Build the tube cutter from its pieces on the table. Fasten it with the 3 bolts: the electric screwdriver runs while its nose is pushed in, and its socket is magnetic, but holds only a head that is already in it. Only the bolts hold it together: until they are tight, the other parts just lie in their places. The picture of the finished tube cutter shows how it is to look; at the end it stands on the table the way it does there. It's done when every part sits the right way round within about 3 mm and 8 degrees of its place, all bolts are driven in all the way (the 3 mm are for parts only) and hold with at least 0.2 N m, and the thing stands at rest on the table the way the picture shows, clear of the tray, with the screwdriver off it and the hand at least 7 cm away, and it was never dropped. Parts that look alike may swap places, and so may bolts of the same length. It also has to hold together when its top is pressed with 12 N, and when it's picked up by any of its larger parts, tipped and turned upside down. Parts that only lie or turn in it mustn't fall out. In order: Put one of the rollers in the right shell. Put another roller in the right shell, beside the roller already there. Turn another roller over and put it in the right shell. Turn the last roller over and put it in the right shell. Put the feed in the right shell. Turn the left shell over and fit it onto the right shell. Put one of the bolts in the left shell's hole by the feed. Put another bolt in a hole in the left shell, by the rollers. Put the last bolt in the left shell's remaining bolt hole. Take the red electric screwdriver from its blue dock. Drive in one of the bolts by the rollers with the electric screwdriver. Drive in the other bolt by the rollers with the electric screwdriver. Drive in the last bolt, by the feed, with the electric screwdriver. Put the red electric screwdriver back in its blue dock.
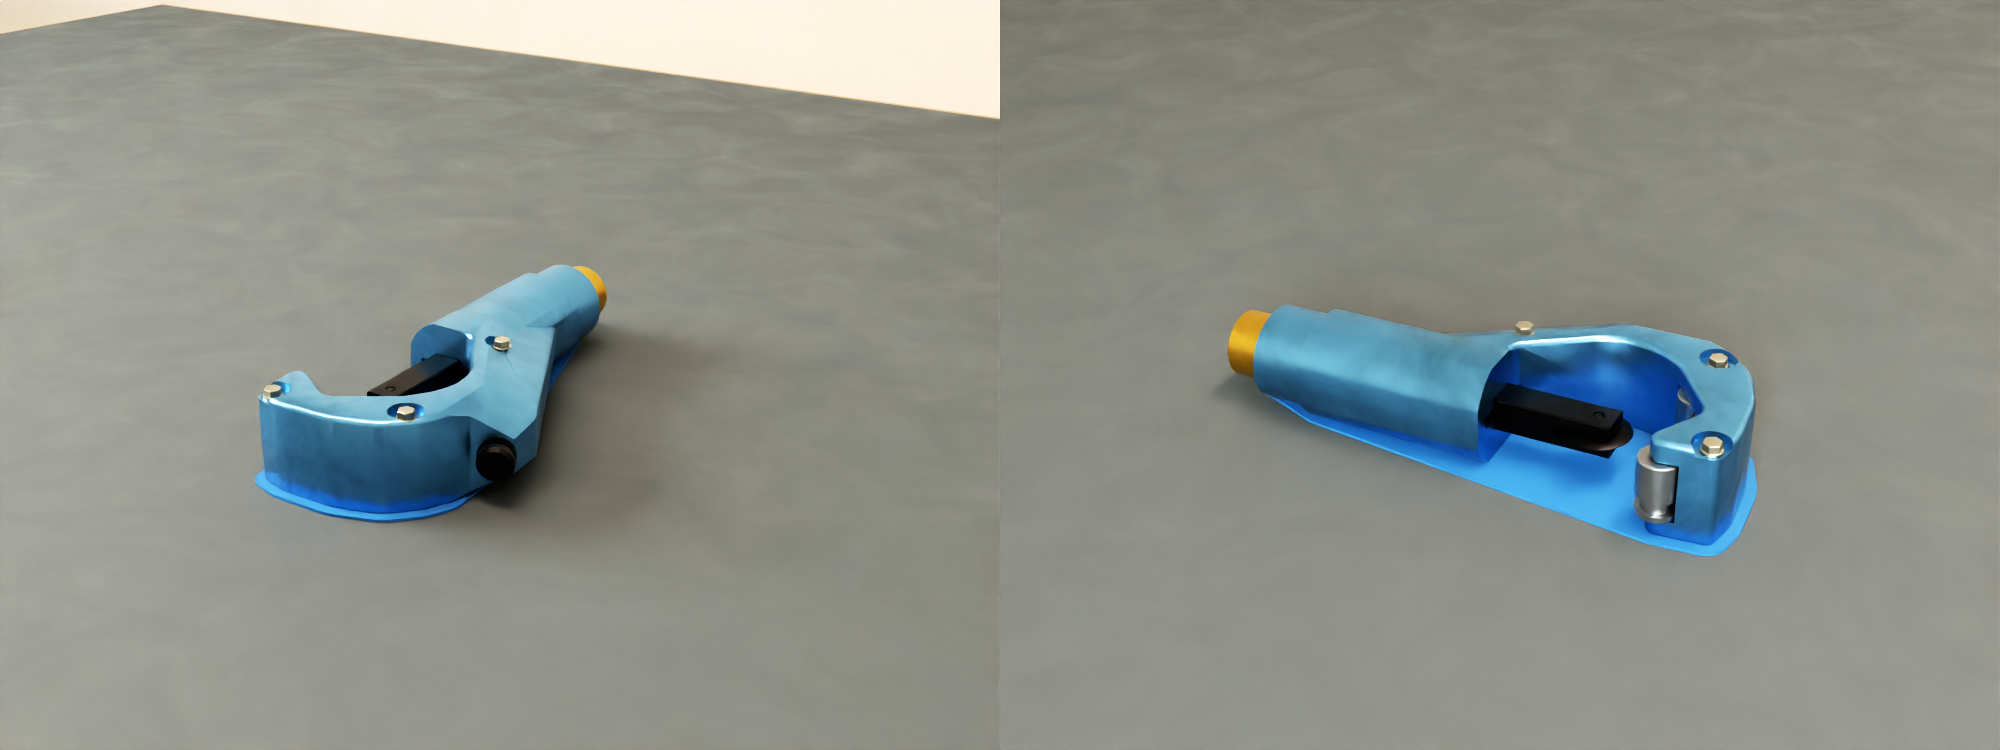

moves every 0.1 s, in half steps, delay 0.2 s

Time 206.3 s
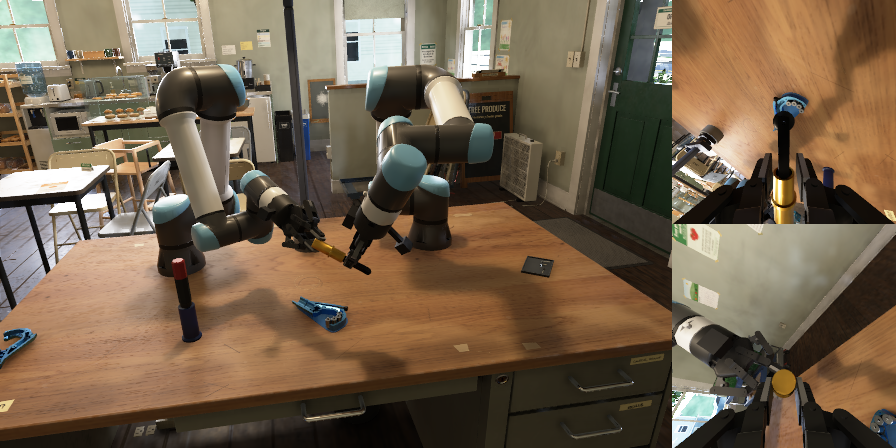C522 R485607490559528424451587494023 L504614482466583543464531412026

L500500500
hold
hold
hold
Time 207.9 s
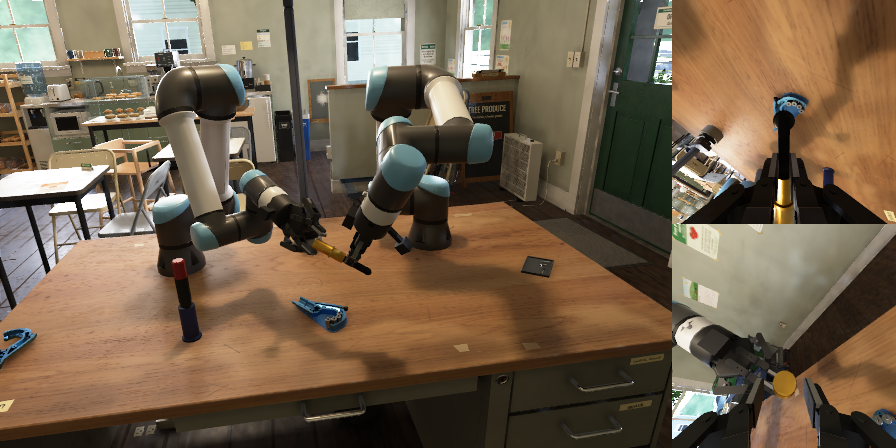C522 R484607490559529425451587494042 L504614482466583543464531412011

R499500502
R497498505
R491494512
R484492521
R474488526502502501500 L498500501498502499500
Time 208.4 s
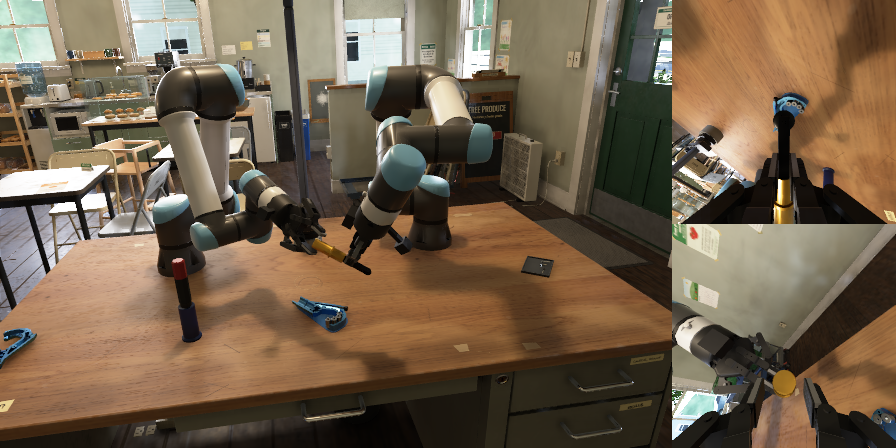C522 R484607490559528425451587494043 L504614482466583543464531412011

R468480527504502501500 L495502505496502499500
R461474515511502505500 L488506513492506498500
R452472500518506509500 L482510520488512497500
R447468490524508512500 L476518529483516493500
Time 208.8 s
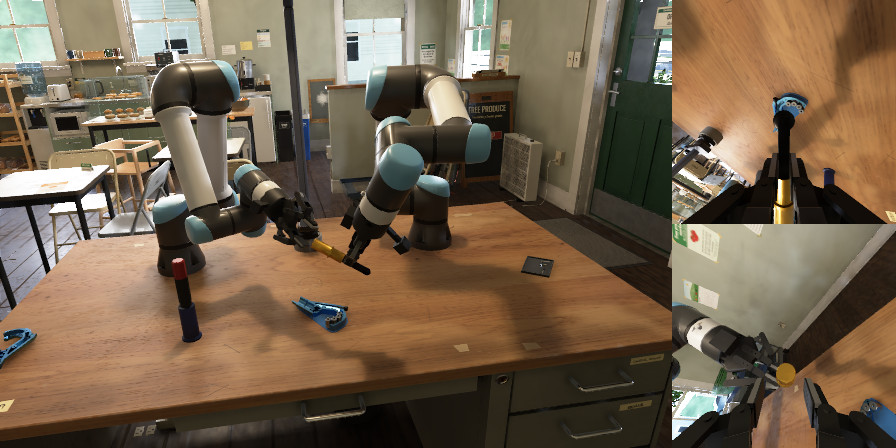C522 R479604495559529424451587496043 L503614482467584542463530412011

R442468483527508513500 L470526534480518491500
R438468477529510514500 L466534536478518490500
R438474477529510514500 L466538535477518492500
R438474477529510514500 L466544536475520491500
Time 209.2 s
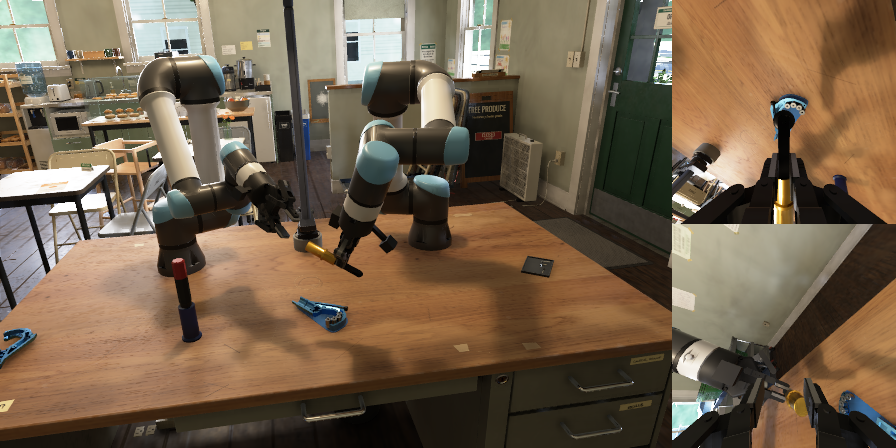C522 R467597493552545428445583512043 L498619488476590536454522414011

R440474476531510514500 L467546539476520490500
R440478476531510516500 L467550539478520490500
R440480478529510516500 L468554537477520492500
R438482475529510514500 L468560537477520492500
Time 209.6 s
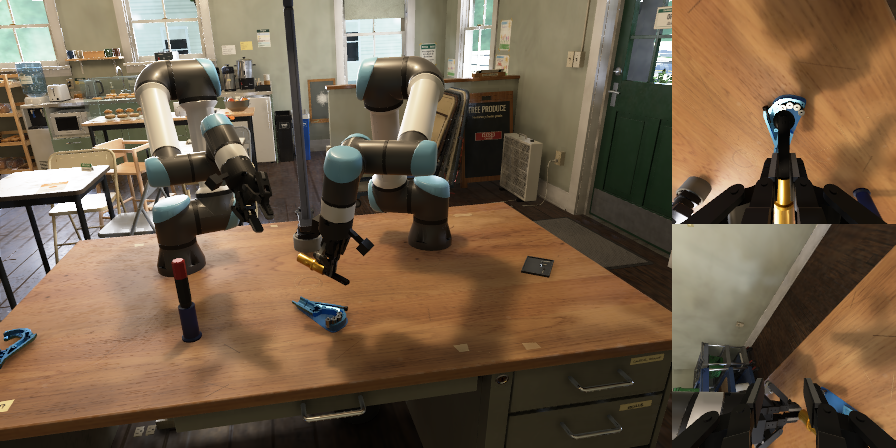C522 R454591487542565437439572533043 L490628496487597522443511419011

R438484475529510514500 L468562535477520492500
R438488475531510514500 L471562530481516493500
R440490478529510516500 L480556522485512494500
R438492475529510516500 L488548513492508498500
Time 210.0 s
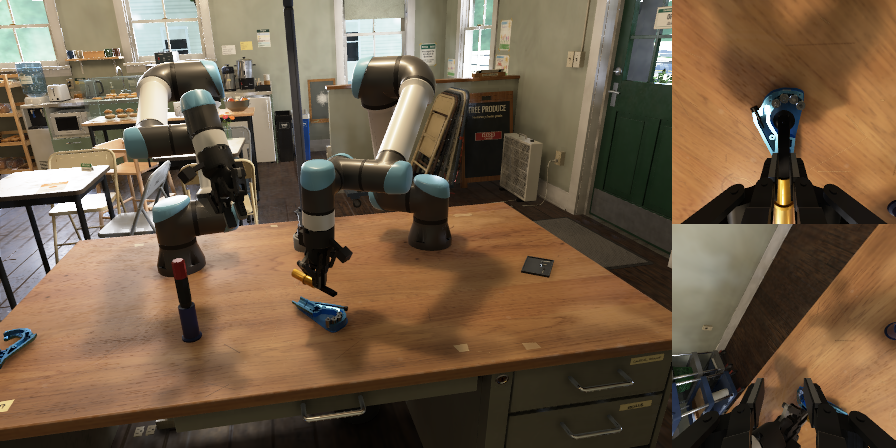C522 R441587482530581450435556551043 L483642504497600507432503427011

R438494475529510514500 L494538507496504499500
R440498476529510514500 L497524503
R440500476529510514500 L499510502
R441504474529508514500 L502504501
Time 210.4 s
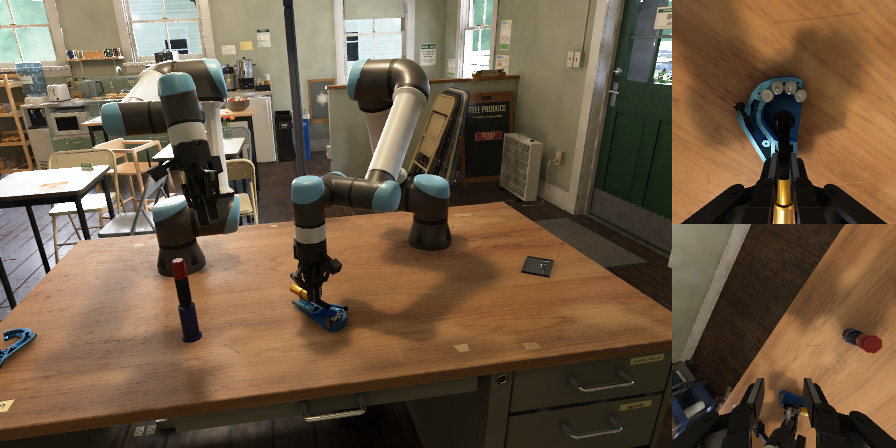C522 R427585477518593468434536566043 L480652507500600500427500431011

R443506475529508516500
R450508479526508513500
R457508482522508512500
R470506488514504508500
